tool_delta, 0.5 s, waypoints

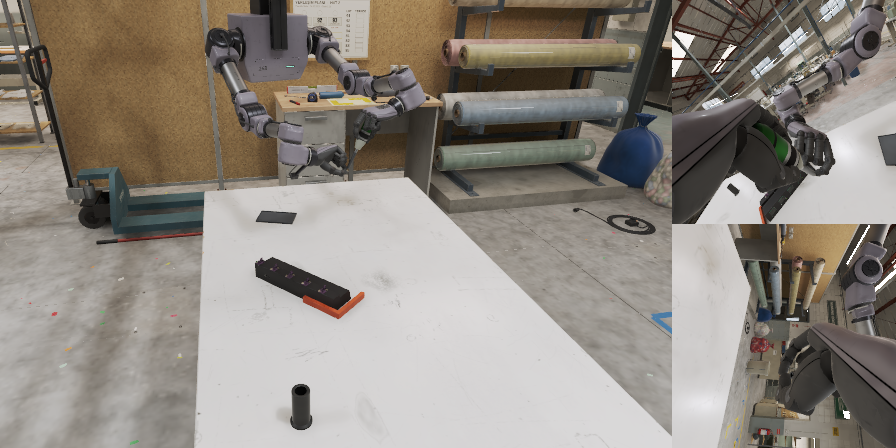R 50 567 1525, 85 51 -14, 29 -24 93, 0, tips 16 41 108, 21 51 110, 5 45 63, -12 43 56, -28 40 51. L 94 449 1553, -42 89 -16, 80 45 39, 28, tips 15 -20 124, 22 -64 125, 5 -63 124, -12 -43 56, -28 -40 51. Base. Camera 831, 1 45 89, 100 -2 0

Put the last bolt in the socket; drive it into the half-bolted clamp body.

R495503501500500500501t501505498i499494496m500500500r500500501l500500501 L500500499500500500485t502472492i500513496m499513494r500500500l500500500 B500500500
